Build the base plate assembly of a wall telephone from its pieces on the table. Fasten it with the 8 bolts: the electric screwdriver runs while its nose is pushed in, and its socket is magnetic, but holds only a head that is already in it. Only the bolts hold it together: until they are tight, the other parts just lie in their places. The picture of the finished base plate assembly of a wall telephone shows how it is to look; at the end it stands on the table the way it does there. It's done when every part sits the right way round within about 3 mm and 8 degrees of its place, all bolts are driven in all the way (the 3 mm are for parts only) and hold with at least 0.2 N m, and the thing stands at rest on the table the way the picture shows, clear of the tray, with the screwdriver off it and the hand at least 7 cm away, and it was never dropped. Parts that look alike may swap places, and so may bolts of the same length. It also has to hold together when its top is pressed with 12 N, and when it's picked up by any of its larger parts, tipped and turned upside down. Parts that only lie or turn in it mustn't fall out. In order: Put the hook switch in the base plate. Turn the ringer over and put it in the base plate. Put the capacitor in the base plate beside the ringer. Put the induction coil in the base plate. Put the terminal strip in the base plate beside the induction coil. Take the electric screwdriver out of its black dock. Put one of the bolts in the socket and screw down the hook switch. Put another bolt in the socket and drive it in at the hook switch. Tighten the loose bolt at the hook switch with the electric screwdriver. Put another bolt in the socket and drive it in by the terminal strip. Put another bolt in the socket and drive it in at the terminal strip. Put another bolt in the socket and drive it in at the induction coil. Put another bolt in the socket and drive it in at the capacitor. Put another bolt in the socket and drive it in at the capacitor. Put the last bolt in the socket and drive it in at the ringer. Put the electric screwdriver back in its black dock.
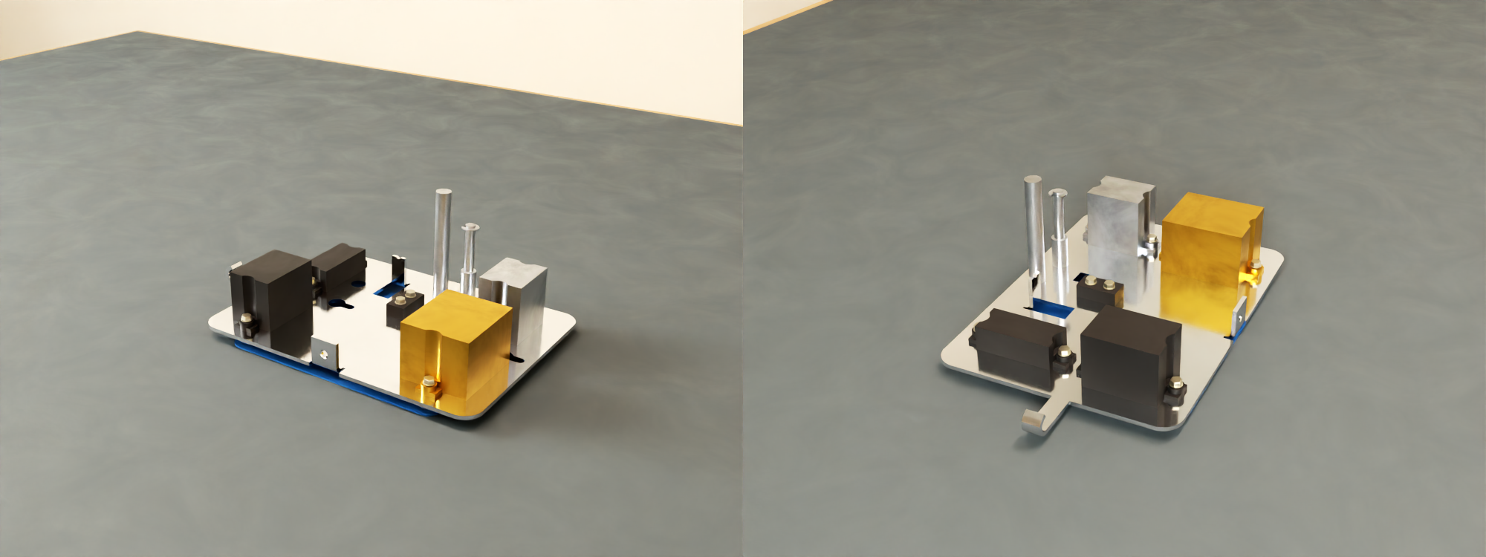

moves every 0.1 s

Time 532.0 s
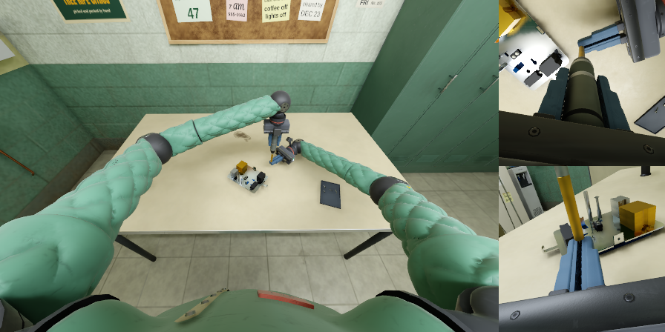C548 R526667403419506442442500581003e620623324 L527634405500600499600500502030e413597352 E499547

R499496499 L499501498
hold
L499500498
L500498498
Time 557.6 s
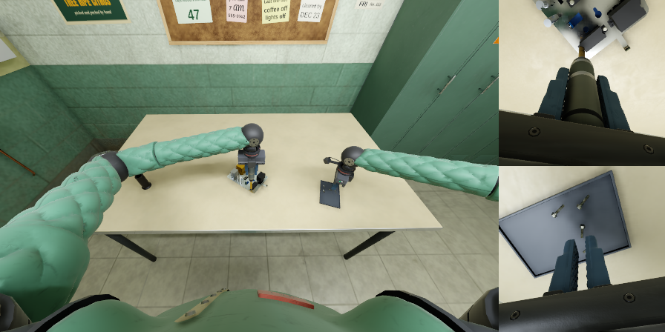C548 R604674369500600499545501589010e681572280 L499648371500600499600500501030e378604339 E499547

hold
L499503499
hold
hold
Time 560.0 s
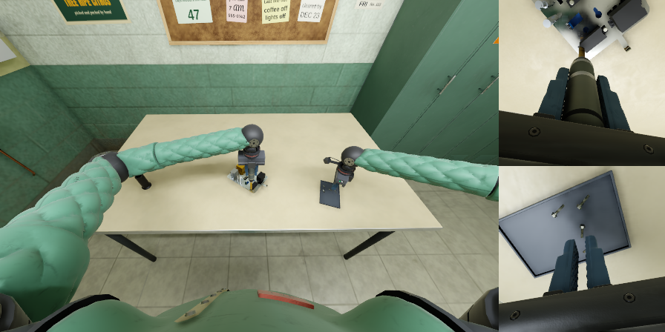C548 R604674369500600499545501589010e681572280 L499649371500600499600500501030e378605338 E499547

L499504499
hold
L499503499
hold
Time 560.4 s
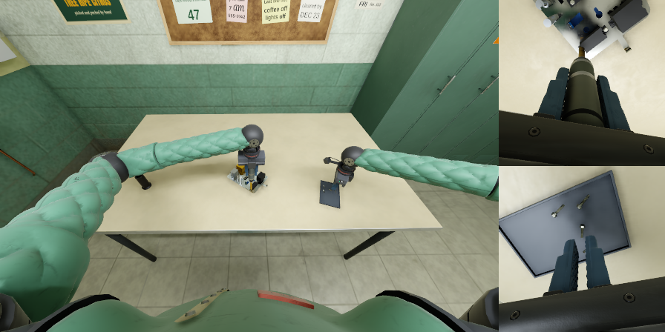C547 R604674369500600499545501589010e681572280 L499649371500600499600500502030e378605339 E499547

hold
hold
hold
L500504499
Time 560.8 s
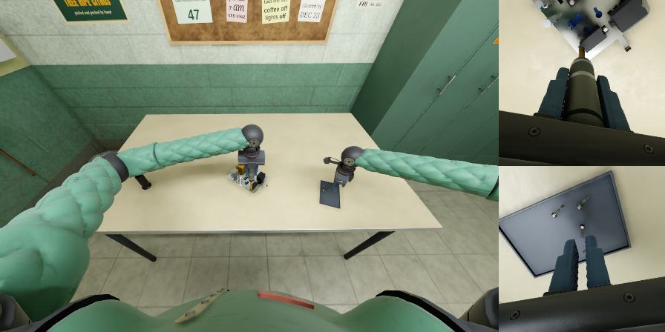C548 R604674369500600499545501589010e681572280 L499649371500600499600500501030e378605338 E499547

hold
L499503499
L499503499
hold
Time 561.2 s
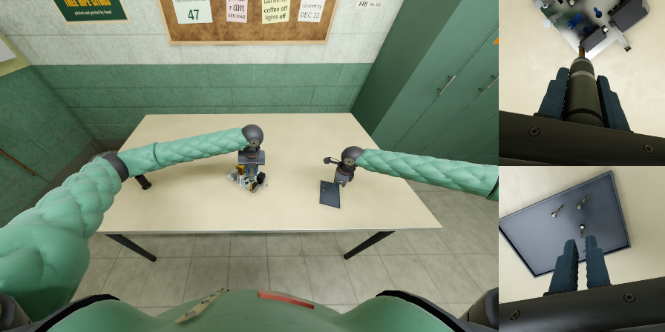C548 R604675369500600499545501589010e681572280 L499649371500600499600500501030e378605339 E499547

hold
hold
R500498499
hold
Le539609451
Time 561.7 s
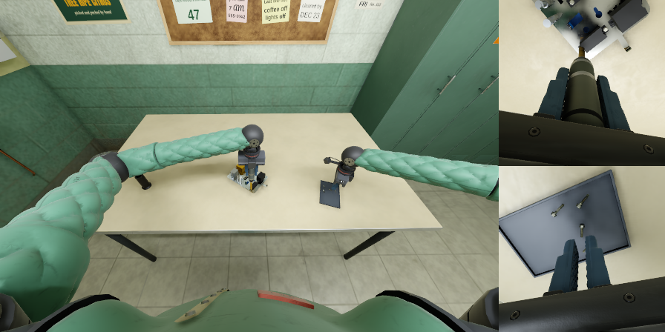C548 R604674369500600499545501589010e681572280 L499649371500600499600500501029e378605339 E499547

hold
hold
L496506499
L497504499
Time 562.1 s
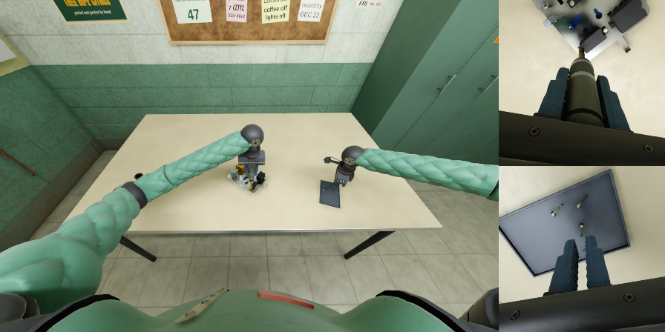C547 R604674369500600499545501589010e681572280 L499649371500600500600500502030e387631327 E499547

hold
hold
hold
hold
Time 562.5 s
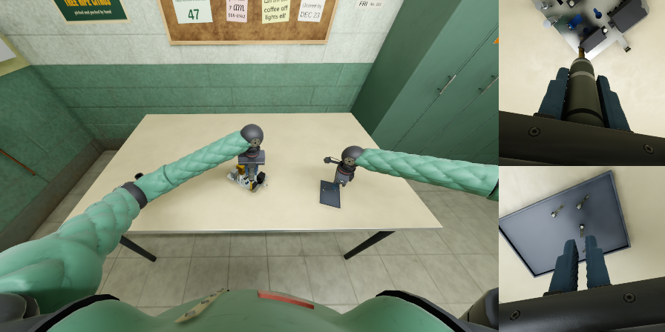C547 R604674369500600499545501589010e681572280 L499649371500600500600500501030e387631326 E499547

hold
hold
hold
hold
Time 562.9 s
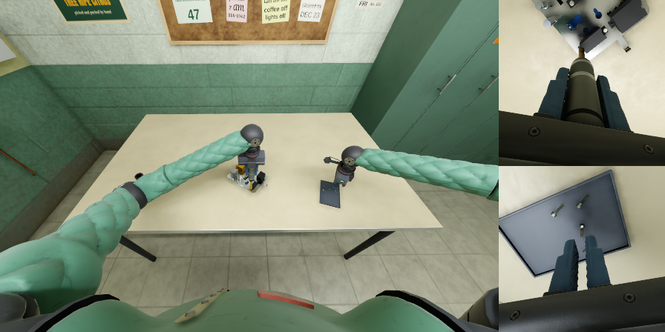C547 R604674369500600499545501589010e681572280 L499649371500600500600500501030e387631327 E499547

hold
hold
hold
hold
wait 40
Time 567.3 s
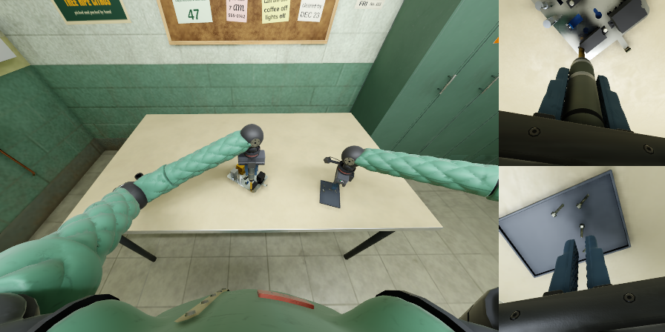C547 R604674369500600499545501589010e681572280 L499649371500600500600500501030e387631327 E499547

hold
hold
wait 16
R499500499 L499502498e501498501
R500503499 L499500498e498493504
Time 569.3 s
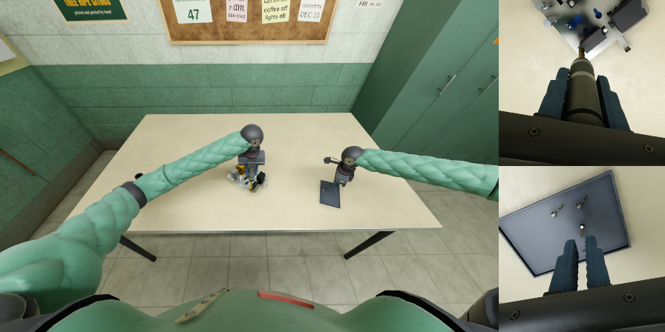C548 R604675369500600499545501589010e681572280 L499649371500600500600500501030e387631327 E499547

R500506499 L499497498e497489507
R500510498 L499495498e497487509
R500510498 L499491498e496482511
R500509498 L499485499e495475515
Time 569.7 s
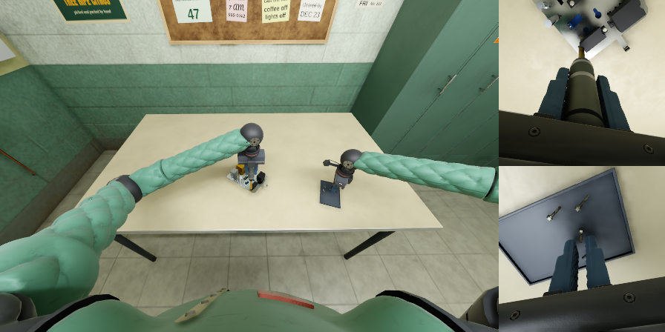C548 R605679368500600499545501589010e680573280 L499647370500600500600500501030e384625329 E499547

R500506499 L499480499e496473516
R500504499 L499482498e498478513
R500503500 L499488498
R500502500
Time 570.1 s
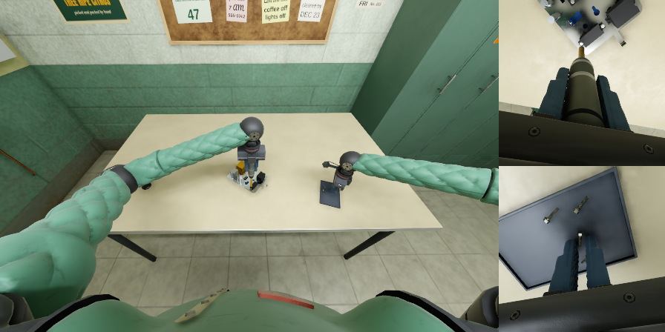C548 R605682369500600499545501589010e680574280 L499641370500600499600500501030e382616334 E499547

hold
hold
R499499499500500499497
hold
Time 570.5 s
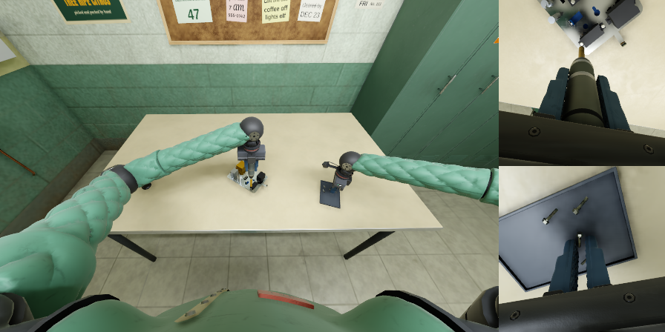C548 R605682369500600499545501589010e680574281 L499641370500600499600500501030e382616334 E499547

hold
R499499499500500500497
hold
hold
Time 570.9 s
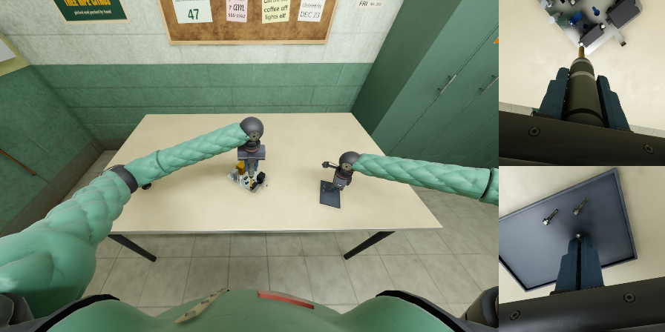C548 R605682369500600499545501589002e680575281 L499641371500600499600500501030e382616334 E499547

hold
hold
R500499499500500500509
hold
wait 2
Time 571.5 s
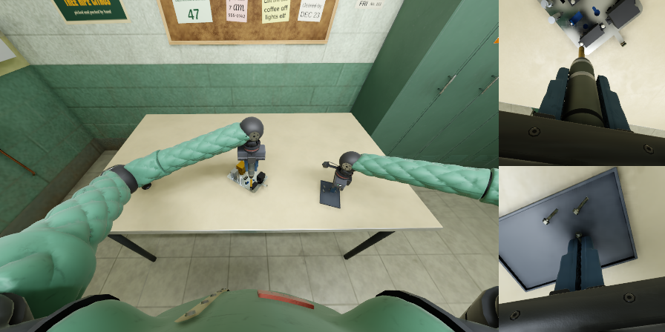C548 R605682369500600499545501589002e680575281 L499641371500600499600500501030e382616334 E499547

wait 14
L500498500
R499497499 L502496502e504492507
R499495499 L505494506e505485512
R498491500 L511488514e510471521
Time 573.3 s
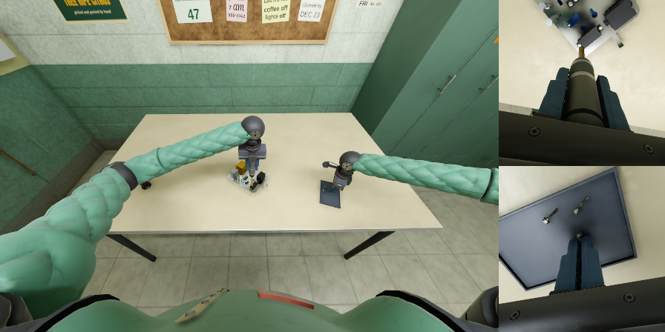C548 R605681369500600499545501589003e680574280 L500641372500600499600500501030e382613336 E499547

R496487500500499502500 L518483521e516461527
R487485503497495506500 L523478528e525464528
R476486507494491510500 L527478532
R463489514491487516500 L528480535
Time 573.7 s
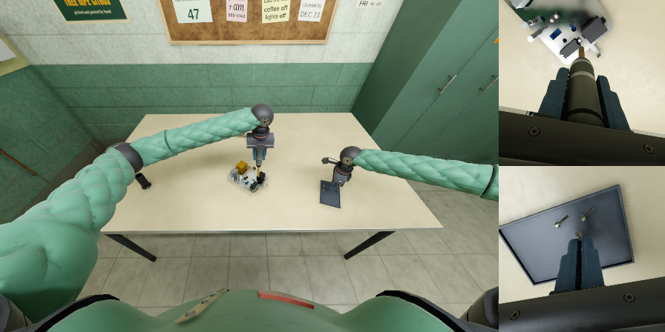C548 R600676370493600494539508592003e679574283 L509633383500600499600500501030e390600346 E499547

R455493519489484521500e479513536 L529480537
R451495520489482525500 L526482535
R449494519490482527500 L525481533
R449495518492483527500 L521487526
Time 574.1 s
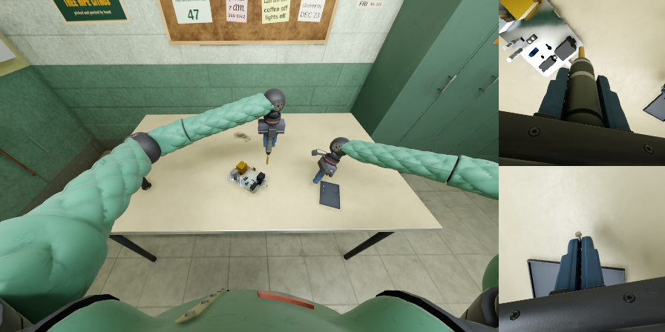C548 R580675378464589473508531595003e670581296 L521628398500600499600500501030e405594352 E499547

R449495519494484528500 L516491518
R447494521494485530500e461537539 L509496510
R450493522495487530500 L503500504e511500503
R449491523497488531500 L500500501
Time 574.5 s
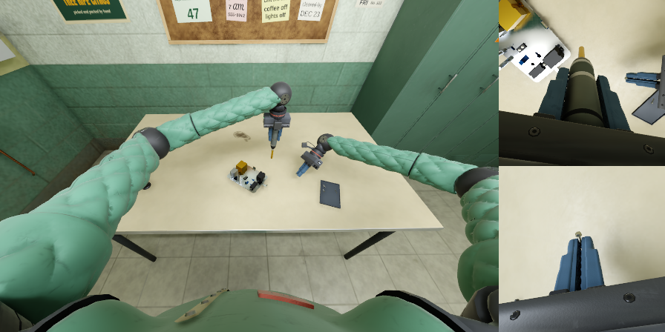C548 R559672388438565456473535590003e656594309 L526626404500600499600500501030e411592354 E499547

R449491521498489531500
R450491519499491532500
R451490519499493533500
R456490518499495530500
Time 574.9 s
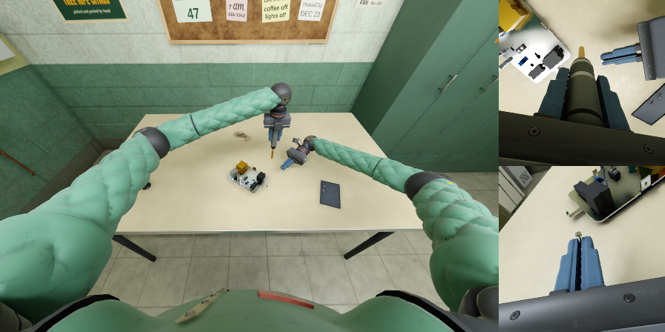C548 R539669397423531445448518583003e637611319 L527626404500600499600500501030e412591354 E499547

R461491517500496527500e443533523
R472493512500498521500
R483495507500499513500
R493497502500500505500
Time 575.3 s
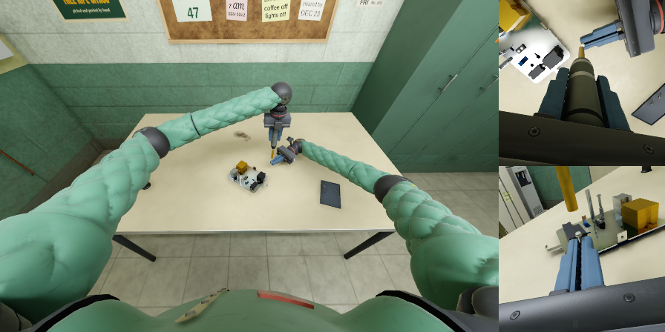C548 R527666403419506442442501581003e622621324 L527626404500600499600500501030e412591354 E499547

hold
R499499499500500500500
R499499499
hold
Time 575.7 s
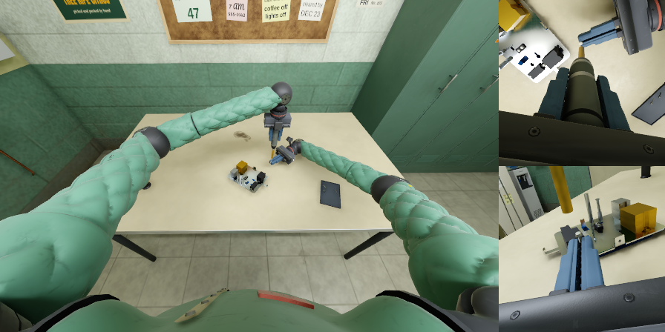C548 R526666403419505442442500581003e621621325 L527626404500600499600500501030e412591354 E499547

hold
L499498499
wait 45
L499498499
L499500500
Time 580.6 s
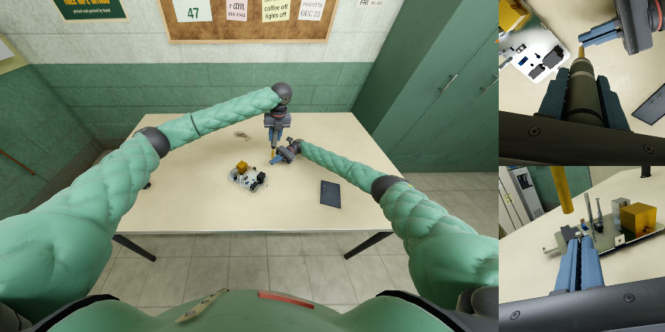C548 R526666403419505442441500581003e621621325 L527626404500600499600500501030e412591354 E499547

L499503500
L499506500
L499507499
L499506499
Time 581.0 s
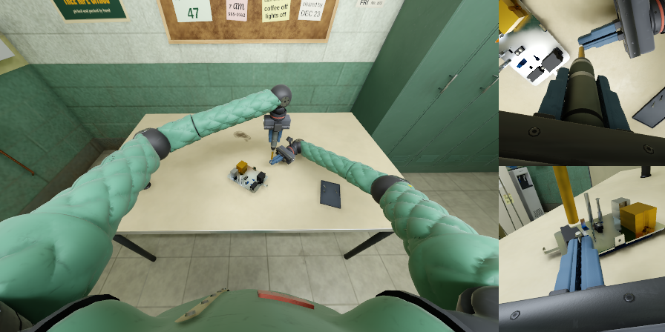C548 R526666403419505442441500581003e621621325 L527629404500600499600500501030e412593354 E499547

L499504499
L499503499
L498502499
L498501499
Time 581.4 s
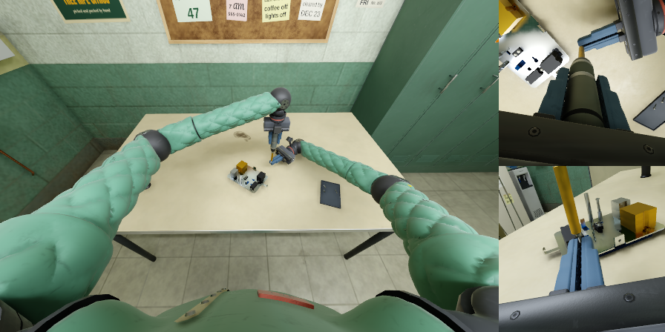C548 R526666403419505442441500581003e621621325 L527631404500600499600500501030e412594353 E499547

L499500499
R499497499 L499500499
L499501499
L500502499
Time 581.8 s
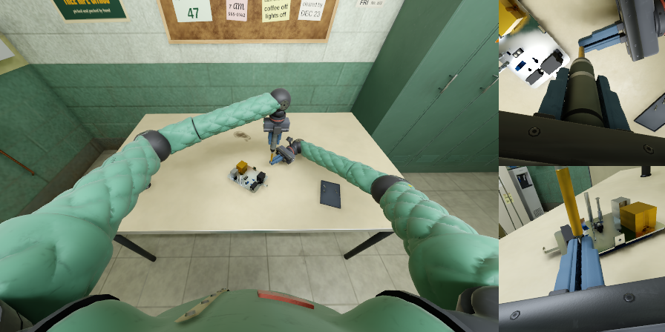C548 R526666403419506442441500581003e621621325 L527632404500600499600500501030e412594353 E499547

R499497499500500500509 L500502499
L500502499
L499502499
L499503498
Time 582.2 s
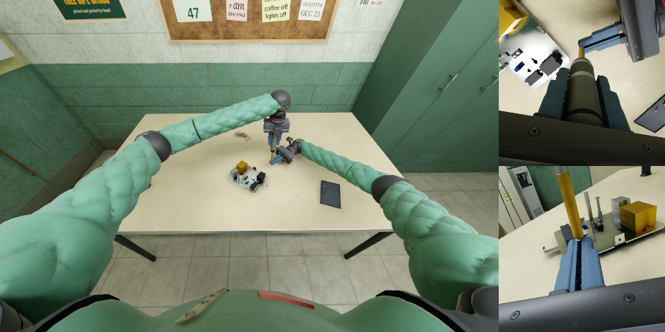C548 R526666403419506442441500581003e621621325 L527633405500600499600500501030e412595353 E499547

L499503498
hold
L499502499
hold
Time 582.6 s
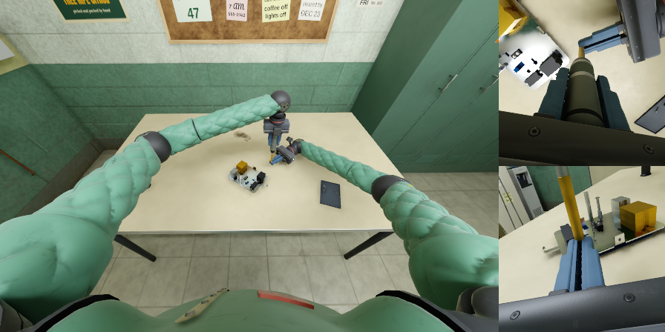C548 R526666403419506442441500581003e621621325 L527634404500600500600500501030e412595353 E499547

hold
hold
hold
L499500498
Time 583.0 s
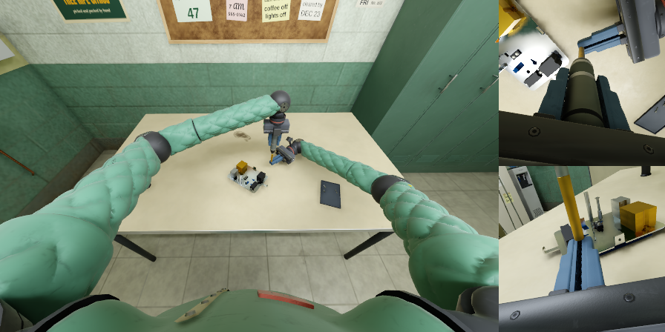C548 R526667403419506442441500581003e621621325 L527634405500600500600500501030e412595353 E499547

R499498498500500500500 L499498499500500500500
L499498499
hold
hold
hold
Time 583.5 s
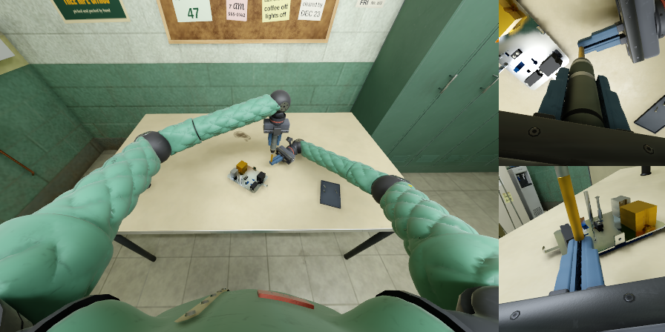C548 R526667403419506442442500581003e621621324 L527633404500600500600500501030e412595353 E499547

R499497499
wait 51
R499498499500500500514
R499498499500500500508
hold
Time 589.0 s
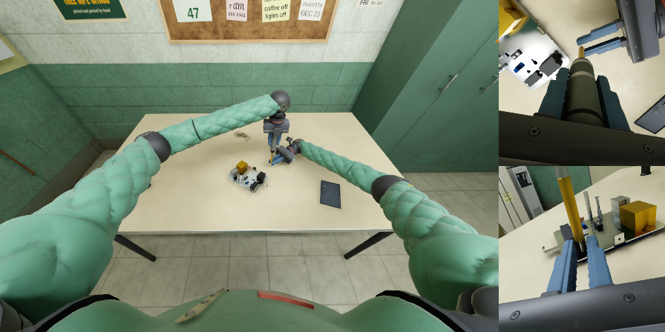C548 R526667403419506442442500581013e621621325 L527633405500600500600500502030e412595353 E499547

hold
hold
R501498500 L499495499
R504498501 L499494498
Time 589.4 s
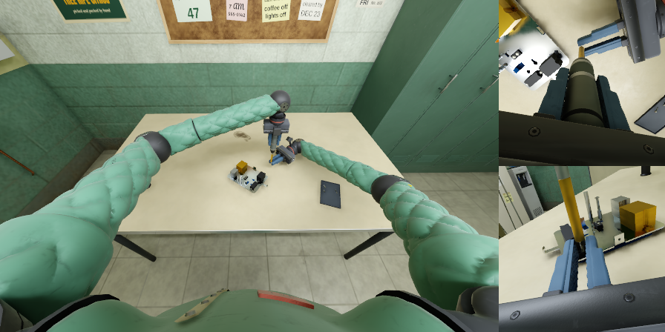C548 R527666404419506442441500581011e621621325 L527633405500600500600500502030e412595353 E499547

R509497504501500500500 L499490498
R513497505503500499500 L498488496
R521499499509499496500 L494489492
R529501491516498493503 L488495487
